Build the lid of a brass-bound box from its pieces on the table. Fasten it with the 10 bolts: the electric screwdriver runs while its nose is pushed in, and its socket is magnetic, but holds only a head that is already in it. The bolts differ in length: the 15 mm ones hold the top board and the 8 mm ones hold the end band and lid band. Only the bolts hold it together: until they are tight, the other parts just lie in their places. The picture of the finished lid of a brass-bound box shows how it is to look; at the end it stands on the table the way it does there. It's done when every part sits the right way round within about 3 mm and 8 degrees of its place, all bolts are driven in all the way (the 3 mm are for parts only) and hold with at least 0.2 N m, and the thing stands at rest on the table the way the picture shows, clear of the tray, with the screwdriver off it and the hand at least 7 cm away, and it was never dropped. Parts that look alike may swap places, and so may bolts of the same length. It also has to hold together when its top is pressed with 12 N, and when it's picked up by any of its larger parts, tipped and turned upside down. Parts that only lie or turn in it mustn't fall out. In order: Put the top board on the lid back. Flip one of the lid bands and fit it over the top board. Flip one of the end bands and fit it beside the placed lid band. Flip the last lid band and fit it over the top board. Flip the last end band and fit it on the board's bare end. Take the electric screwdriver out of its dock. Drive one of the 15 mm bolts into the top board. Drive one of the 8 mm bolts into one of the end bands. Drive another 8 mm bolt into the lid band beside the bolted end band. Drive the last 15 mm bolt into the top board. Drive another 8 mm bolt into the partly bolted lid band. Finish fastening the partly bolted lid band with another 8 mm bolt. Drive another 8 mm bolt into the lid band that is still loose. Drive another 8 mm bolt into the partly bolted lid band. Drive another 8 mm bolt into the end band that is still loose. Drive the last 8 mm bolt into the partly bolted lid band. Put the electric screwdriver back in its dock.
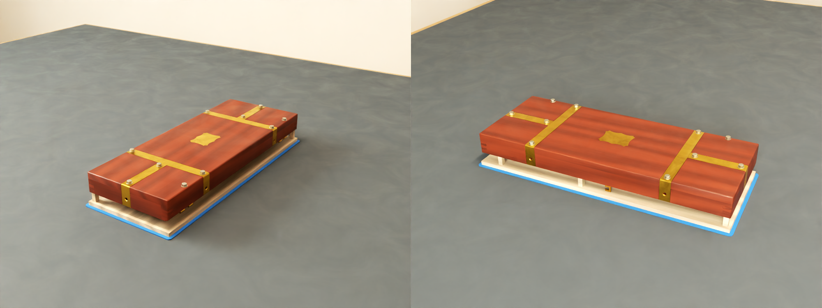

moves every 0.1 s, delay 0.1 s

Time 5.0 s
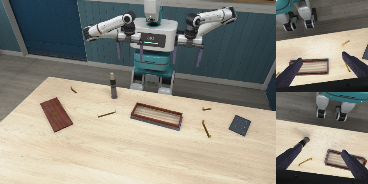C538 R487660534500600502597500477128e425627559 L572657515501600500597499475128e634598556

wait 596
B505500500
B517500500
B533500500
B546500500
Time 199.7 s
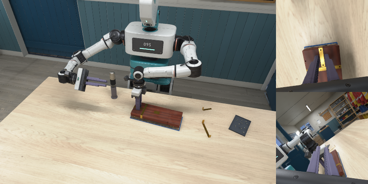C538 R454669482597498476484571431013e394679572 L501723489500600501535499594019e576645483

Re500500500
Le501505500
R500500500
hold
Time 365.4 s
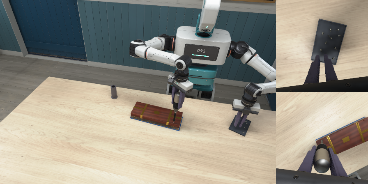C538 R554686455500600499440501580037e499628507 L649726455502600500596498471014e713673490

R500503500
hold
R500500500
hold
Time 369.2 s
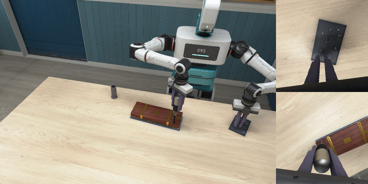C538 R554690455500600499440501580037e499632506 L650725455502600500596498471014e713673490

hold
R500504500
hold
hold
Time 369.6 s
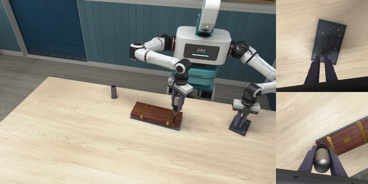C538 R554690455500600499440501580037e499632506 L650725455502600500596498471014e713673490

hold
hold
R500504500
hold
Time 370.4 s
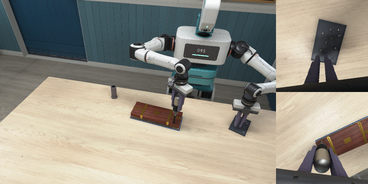C538 R554691455500600499440500580037e499632506 L650725455502600500596498471014e713673490

hold
hold
hold
R500504500
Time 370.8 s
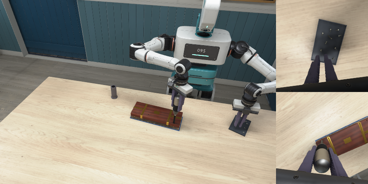C538 R554691455500600499440500580037e499632506 L650725455502600500596498471014e713673490

hold
hold
hold
R500504500
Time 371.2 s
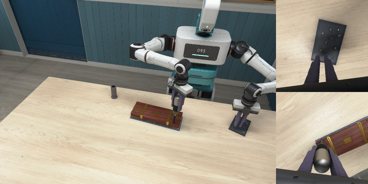C538 R554691455500600499440500580037e499632506 L650725455502600500596498471014e713673490

hold
hold
hold
R500504500
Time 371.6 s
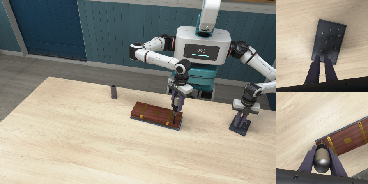C538 R554691455500600499440500580037e499632506 L650725455502600500596498471014e713673490

hold
hold
hold
hold
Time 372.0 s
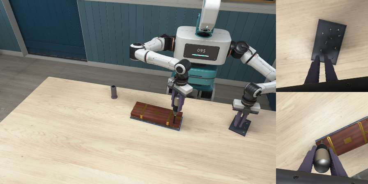C538 R554691455500600499440500580037e499632506 L650725455502600500596498471014e713673490

hold
hold
hold
hold
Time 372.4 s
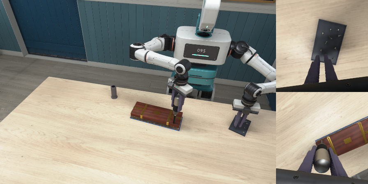C538 R554691455500600499440501580037e499632506 L650725455502600500596498471014e713673490

hold
hold
hold
hold
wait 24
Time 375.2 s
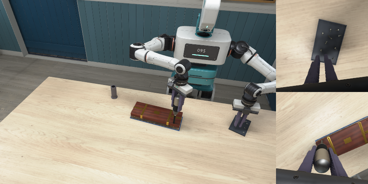C538 R554691455500600499440501580037e499632506 L650725455502600500596498471014e713673490

hold
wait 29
L500501500500500500503
R500502500 L500502500
R500500500 L500505501500501500496
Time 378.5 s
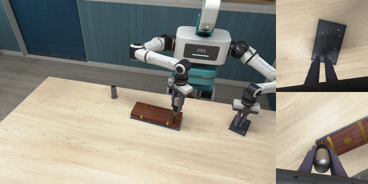C538 R554691455500600499440501580037e499632506 L650726455502600500596498471014e713673490

R500496500 L500509503
R500491500 L500512504
R500483500 L501512503500500501500
R500477501 L501511502
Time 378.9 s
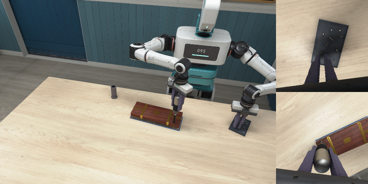C538 R554689455500600499440501580037e499632506 L649730456502600500595498470010e714674491

R500477500 L500509501
R500479500 L500506500
R500483500 L500503500
R500488500 L500502500500500500490
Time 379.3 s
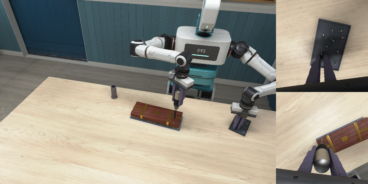C538 R554680455500600499440501580037e500628506 L650733456501600500595499470010e714675492

hold
hold
R500499500
hold
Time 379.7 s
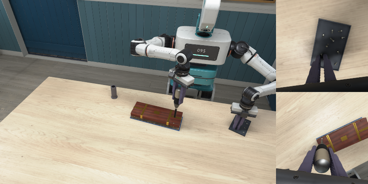C538 R554678455500600499440501580037e500626506 L650733456501600500595499470004e714675492

hold
hold
hold
hold
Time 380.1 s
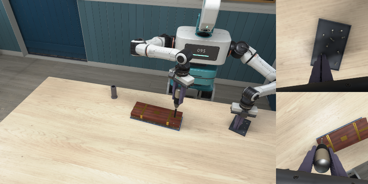C538 R554678455500600499440501580037e500626506 L650733456501600500595499470001e714675492

hold
hold
Re500510497 Le503493499
hold
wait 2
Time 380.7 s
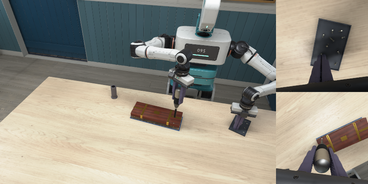C538 R554678455500600499440501580037e500629506 L650733456501600500595499470001e715673492

hold
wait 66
R503498500500501500500 L501500500
R507496500500503500500 L501498501
R515494501500506500500 L499494501500499501500
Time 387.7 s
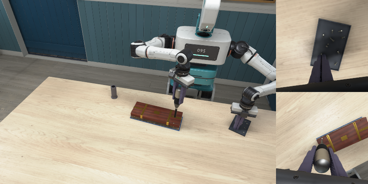C538 R555677455500600499441501581037e501629505 L650733456502600500595499470001e715673492

R523493502500509500500 L497489500500498502500
R533494502500513500500 L492486500501495504500
R541498502500517499500 L486486501503492506500
R540502502499517499500 L480487501504488509500
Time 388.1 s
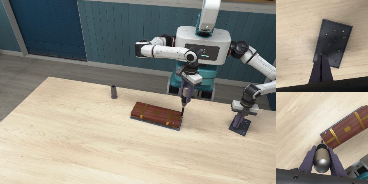C538 R566675456500600500455500589037e507627502 L647728456497600501597503475001e715672492

R534505502499515500500 L475488501506484513500
R525506502500511500500 L472489501507481515500
R516505500500507499500 L470490500508480515500
R507502500500503499500 L468491500510481515500
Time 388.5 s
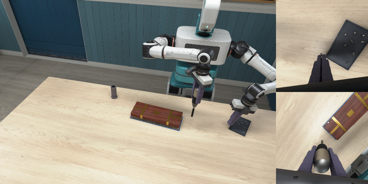C538 R580678456500600499474501597037e517626498 L636723457477597507597523501001e714673491

R502500500 L467493501511481515500
L468495501512481514500
L468497501513482514500
L468498501514482514500
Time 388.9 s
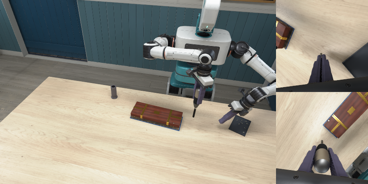C538 R581678456501600499476501597037e518626497 L622721457454588513585539534001e713677492

L468499501515483514500
L468500501516484514500
L468500501518485513500
L470501500519486513500
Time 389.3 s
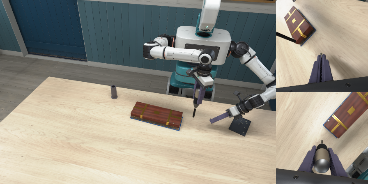C538 R581678456501600499476501597037e518626497 L608720457433572519564543563001e710683493

L470502500519487513500
L471504501519487512500
L472506501520488512500
L473507500521490512500
